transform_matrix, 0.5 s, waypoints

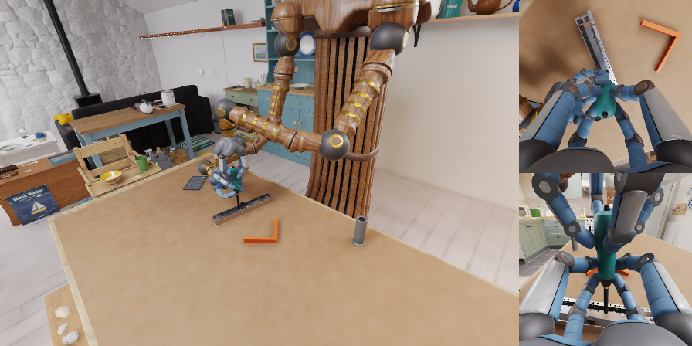R 599 -117 137, 9 100 0, 71 -7 -70, 32, tips 0 -28 177, 28 4 177, 5 24 177, -21 -3 177. L 598 -119 208, -1 -1 -100, -19 98 -1, 29, tips 0 24 177, 23 0 178, 0 -24 178, -26 0 177. Base. Camera 1161 658 737, -59 -65 -49, -71 70 -7
right matrix: 0.698 0.711 0.089 0.599 -0.061 -0.065 0.996 -0.117 0.714 -0.700 -0.002 0.137; gripper: 0.032; thumb: 0.000 -0.028 0.177; index: 0.028 0.004 0.177; middle: 0.005 0.024 0.177; ring: -0.021 -0.003 0.177
left matrix: -0.983 -0.185 -0.009 0.598 -0.185 0.983 -0.012 -0.119 0.011 -0.010 -1.000 0.208; gripper: 0.029; thumb: 0.000 0.024 0.177; index: 0.023 0.000 0.178; middle: 0.000 -0.024 0.178; ring: -0.026 0.000 0.177
base: 0.000 0.000 0.000

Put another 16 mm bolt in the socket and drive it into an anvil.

right matrix: 0.705 0.704 0.091 0.599 -0.067 -0.062 0.996 -0.120 0.706 -0.708 0.003 0.137; gripper: 0.049; thumb: 0.000 -0.038 0.178; index: 0.038 0.002 0.177; middle: 0.003 0.037 0.178; ring: -0.035 -0.002 0.178
left matrix: -0.980 -0.197 -0.007 0.599 -0.197 0.980 -0.004 -0.118 0.008 -0.003 -1.000 0.205; gripper: 0.013; thumb: -0.001 -0.006 0.158; index: -0.016 0.000 0.151; middle: 0.001 0.020 0.146; ring: 0.018 -0.001 0.143
